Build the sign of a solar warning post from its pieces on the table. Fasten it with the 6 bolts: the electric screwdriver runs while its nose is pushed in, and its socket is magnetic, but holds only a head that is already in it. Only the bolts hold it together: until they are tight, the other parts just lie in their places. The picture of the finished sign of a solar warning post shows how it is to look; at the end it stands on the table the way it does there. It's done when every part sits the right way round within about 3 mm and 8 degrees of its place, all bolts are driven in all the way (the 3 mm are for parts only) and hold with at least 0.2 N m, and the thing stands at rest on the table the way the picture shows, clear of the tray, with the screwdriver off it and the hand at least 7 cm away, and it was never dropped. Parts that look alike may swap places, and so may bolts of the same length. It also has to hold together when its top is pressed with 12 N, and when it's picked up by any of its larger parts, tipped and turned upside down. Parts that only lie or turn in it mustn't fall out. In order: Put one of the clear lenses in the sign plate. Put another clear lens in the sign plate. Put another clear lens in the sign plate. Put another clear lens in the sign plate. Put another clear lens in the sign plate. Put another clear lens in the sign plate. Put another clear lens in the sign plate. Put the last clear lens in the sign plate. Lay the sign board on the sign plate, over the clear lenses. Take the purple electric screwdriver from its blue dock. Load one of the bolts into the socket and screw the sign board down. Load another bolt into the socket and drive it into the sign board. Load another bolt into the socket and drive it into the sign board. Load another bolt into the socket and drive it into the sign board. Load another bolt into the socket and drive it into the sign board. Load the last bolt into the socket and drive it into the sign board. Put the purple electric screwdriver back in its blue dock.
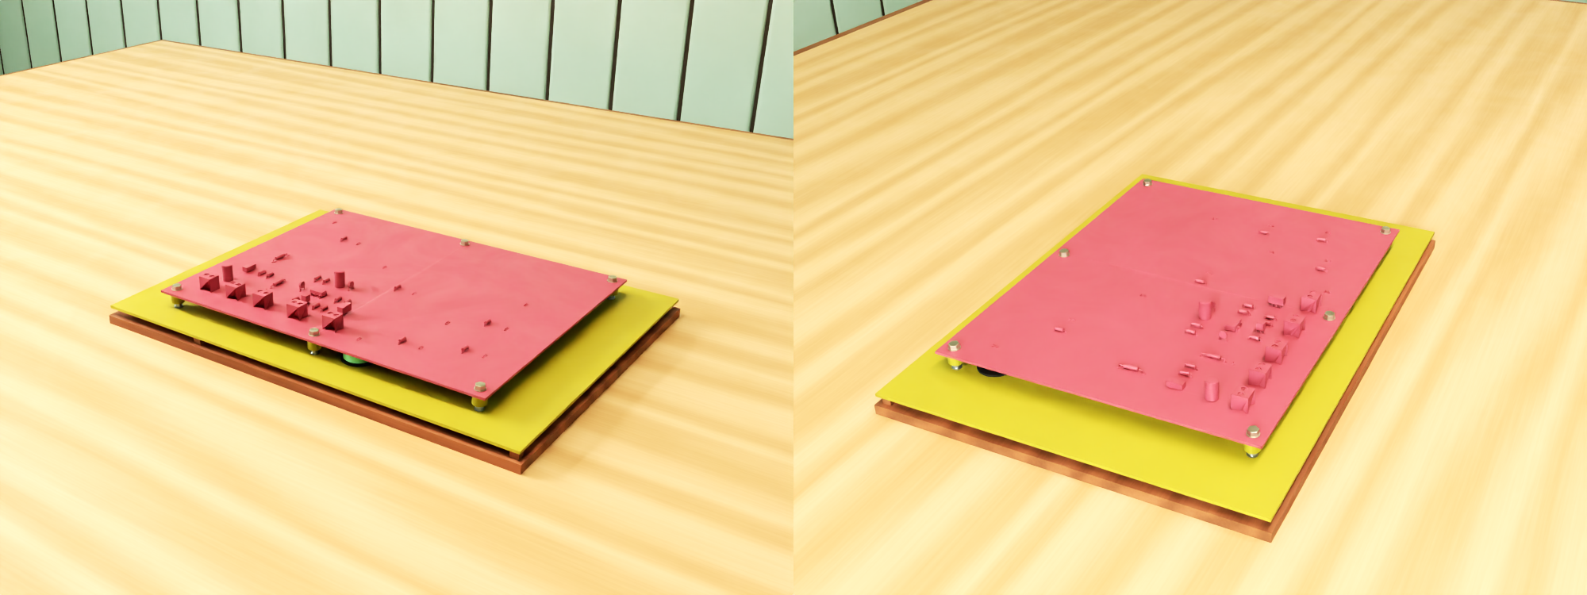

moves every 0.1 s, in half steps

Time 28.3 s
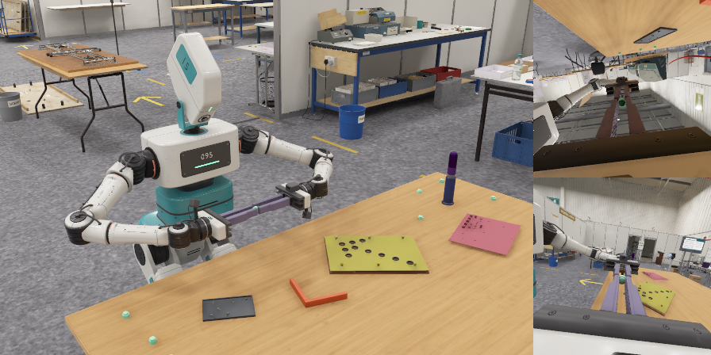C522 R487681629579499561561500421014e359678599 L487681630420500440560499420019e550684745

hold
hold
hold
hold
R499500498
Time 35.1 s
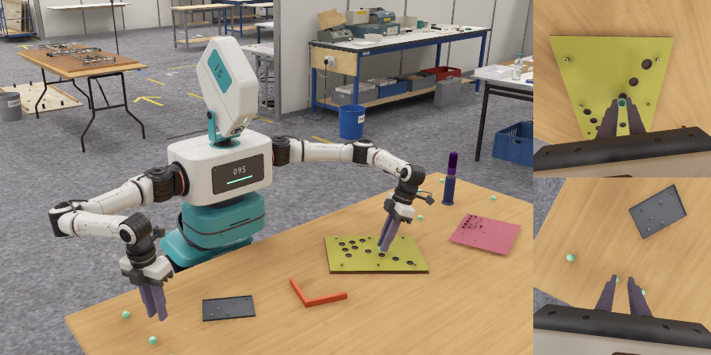C522 R424710530507600505587496451026e361658572 L591719631469595496513500401019e585661703

R455530472484494517500
R479536486493498508500
R493528495497498504500
hold
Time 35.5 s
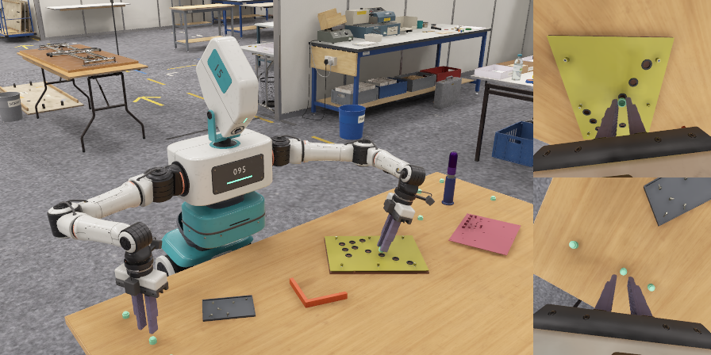C522 R419716527501600500589500454026e360659573 L590719630469595496513500401019e585661703

hold
hold
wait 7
R500502500500500500491
R504512503 L500508500
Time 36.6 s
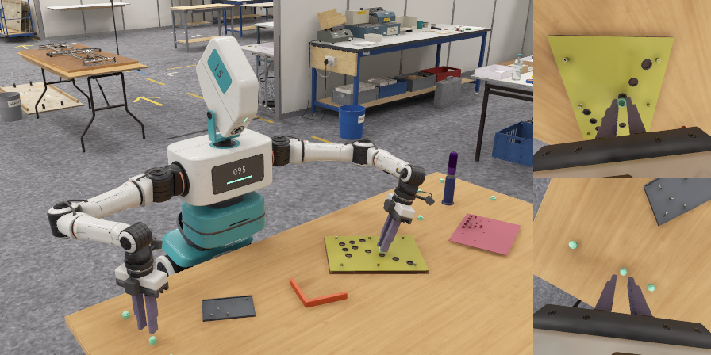C522 R419717527501600500589499454026e360659573 L590720630469595496513500401019e585661703

R506522508 L501516497
R507530510 L501516497
R506536508 L499512498
R503532505 L500506500
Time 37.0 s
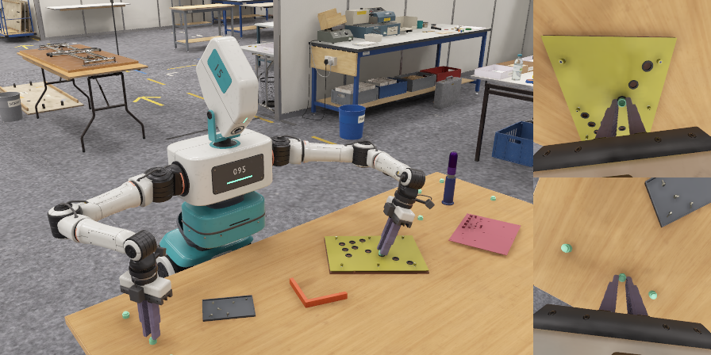C522 R421724529500600500589500454017e359660573 L590722630469595496513500401019e585663703

R502524504 L503506501
R503512501 L504506500
L504506500502500499500
L503506501503500496500
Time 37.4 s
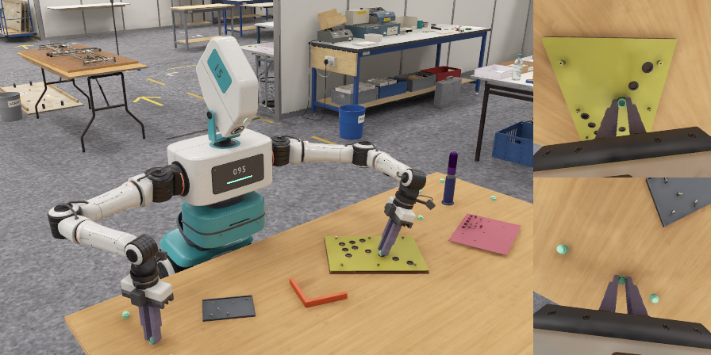C522 R421726530501600500589500454017e359660573 L591723630469595496513500401019e585663703

R500500500500500500483 L504506500500500491500
L503508501501500481500
L503508501504500473500
L503508501504500469500
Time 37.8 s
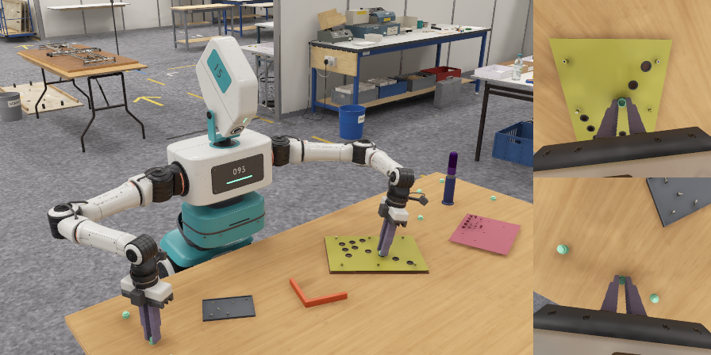C522 R421726530501600500589499454014e359660573 L591723630485599498513500401019e585662704

L502508499504500469500
L502508499505500475500
L502506499502500483500
hold
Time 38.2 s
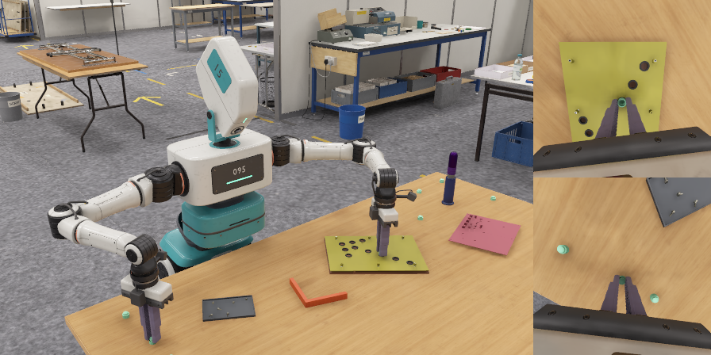C522 R421726530501600500589500454014e359660573 L591723630502600500512500401019e585660704

L503506501
hold
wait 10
L503506501500498500515
L503506501500498500507
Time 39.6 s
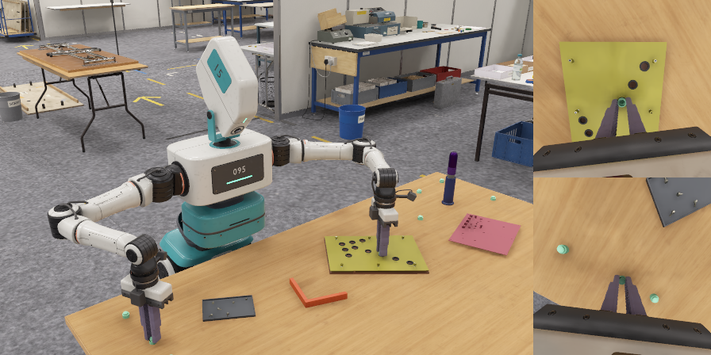C522 R421726530501600500589499454014e359660573 L591723630501600500513500401019e585660705

hold
hold
L500502500
hold
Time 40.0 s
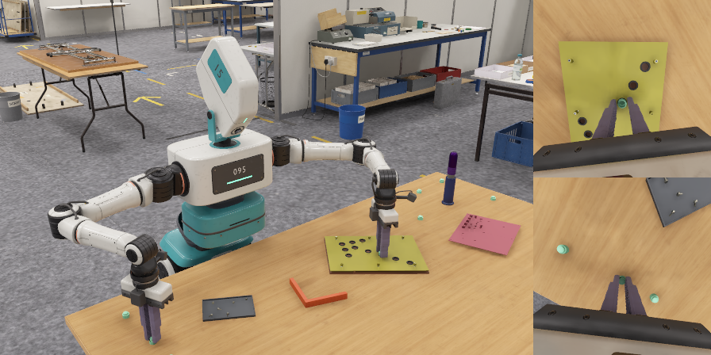C522 R421726530501600500589500454014e359660573 L591724630501600500513500401026e585661705

hold
hold
R500490500 L500488500
R500472500 L499470498
R516460509506502494500 L486458491495498507500
